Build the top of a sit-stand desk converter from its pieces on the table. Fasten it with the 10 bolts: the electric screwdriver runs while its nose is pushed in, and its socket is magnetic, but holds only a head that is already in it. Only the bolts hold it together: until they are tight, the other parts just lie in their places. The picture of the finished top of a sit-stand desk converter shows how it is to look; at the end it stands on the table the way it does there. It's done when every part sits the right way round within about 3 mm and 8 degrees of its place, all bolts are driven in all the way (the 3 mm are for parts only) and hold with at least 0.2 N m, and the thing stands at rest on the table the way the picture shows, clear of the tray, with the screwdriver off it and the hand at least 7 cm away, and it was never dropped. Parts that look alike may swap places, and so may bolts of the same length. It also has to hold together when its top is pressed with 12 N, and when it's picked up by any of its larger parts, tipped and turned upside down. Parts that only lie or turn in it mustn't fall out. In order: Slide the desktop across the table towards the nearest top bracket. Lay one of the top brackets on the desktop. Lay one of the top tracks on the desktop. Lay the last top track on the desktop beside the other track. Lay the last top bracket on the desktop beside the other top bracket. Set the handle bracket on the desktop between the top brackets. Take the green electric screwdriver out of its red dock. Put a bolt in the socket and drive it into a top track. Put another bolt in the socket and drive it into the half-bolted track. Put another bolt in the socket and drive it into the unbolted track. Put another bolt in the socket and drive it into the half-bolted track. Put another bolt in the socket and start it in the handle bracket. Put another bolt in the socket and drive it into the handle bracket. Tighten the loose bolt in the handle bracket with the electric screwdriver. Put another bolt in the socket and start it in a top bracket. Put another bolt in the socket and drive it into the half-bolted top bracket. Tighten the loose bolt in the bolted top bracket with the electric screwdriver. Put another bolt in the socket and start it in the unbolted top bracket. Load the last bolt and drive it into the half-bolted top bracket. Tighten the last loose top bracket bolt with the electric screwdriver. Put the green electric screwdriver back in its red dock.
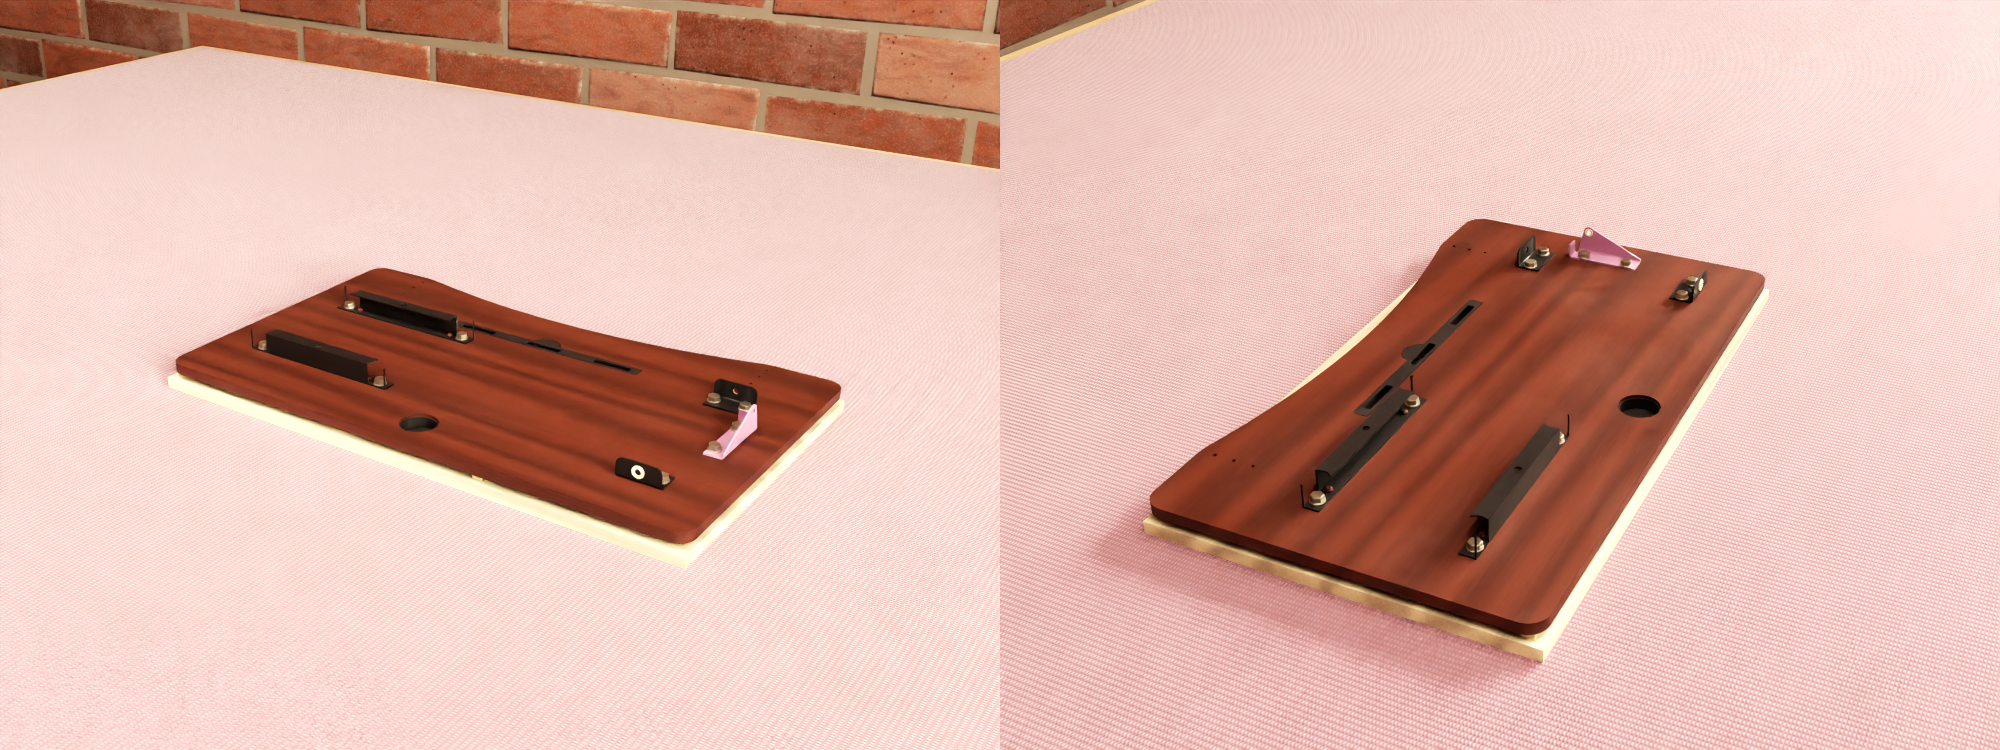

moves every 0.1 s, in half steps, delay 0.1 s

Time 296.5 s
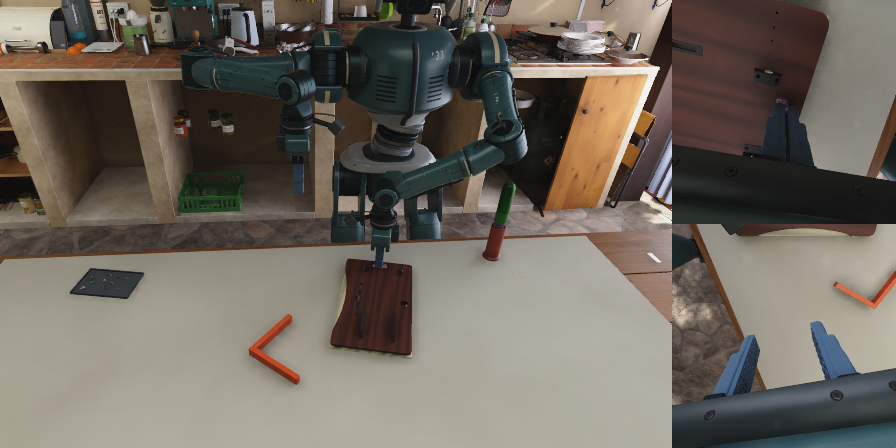C534 R482624474500600500507500400054e422574521 L533692490500600500516500599001e599603492

L500500500
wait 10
L500500500500500500512
hold
hold
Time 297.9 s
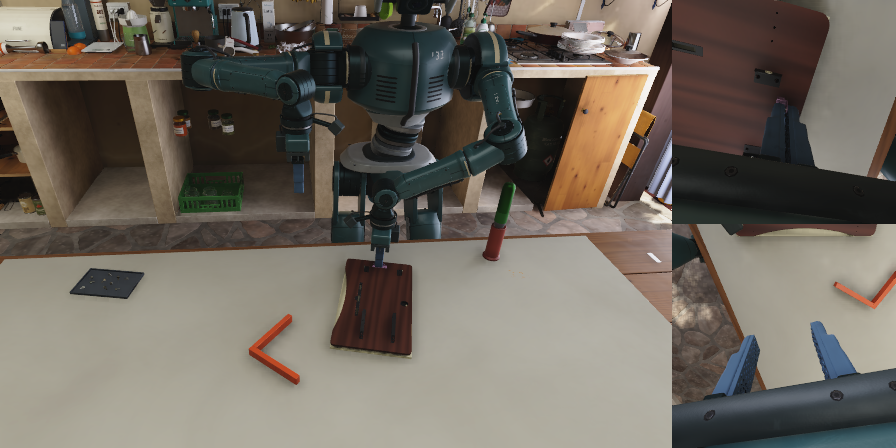C534 R482624474501600500507500400054e422574521 L533692490500600500516500599006e599603492

hold
hold
L500490500
L500480500
L507470497
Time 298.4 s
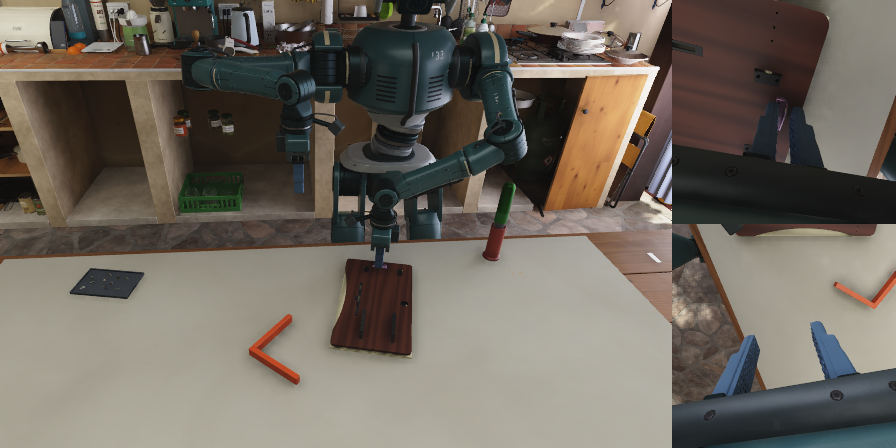C534 R482624474501600500507500400054e422574521 L533691490500600500516500599013e600603492

L515468496
L515472496
L512482497
L508492499
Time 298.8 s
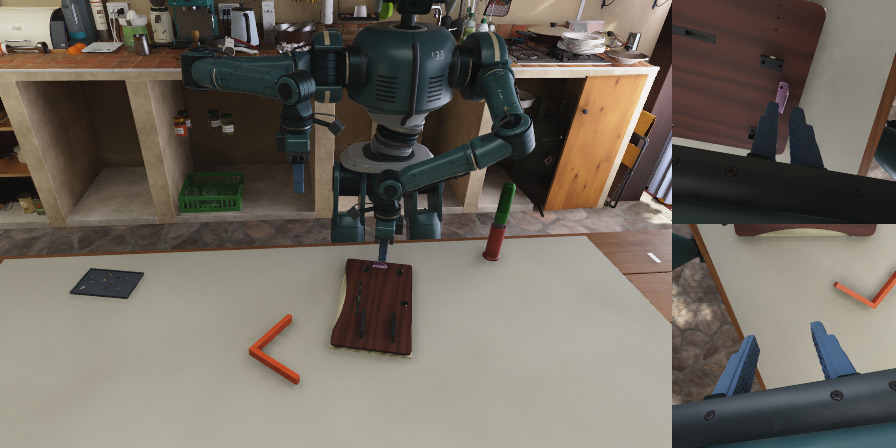C534 R482624474501600500507500400054e422574521 L535685489500600499516500599013e603599491

hold
hold
hold
L500500500
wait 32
L500496500
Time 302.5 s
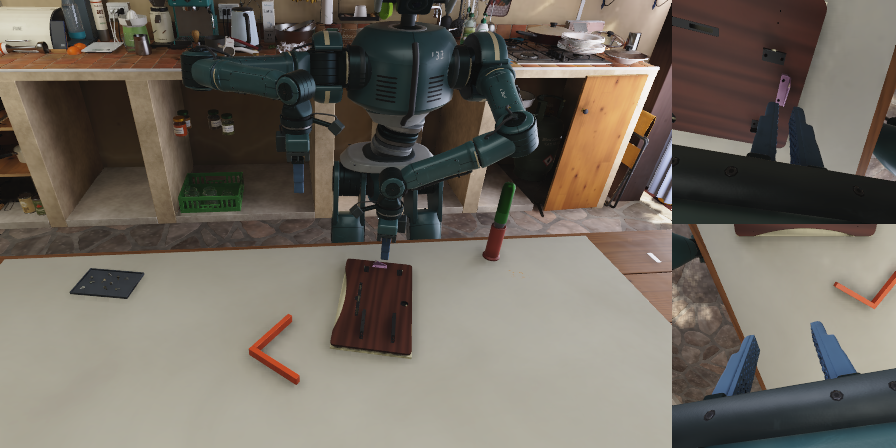C534 R482624474501600500507500400054e422574521 L536684489500600500516500599013e604598491

L502480501
L502460501
L503432502
L508414503500496500540
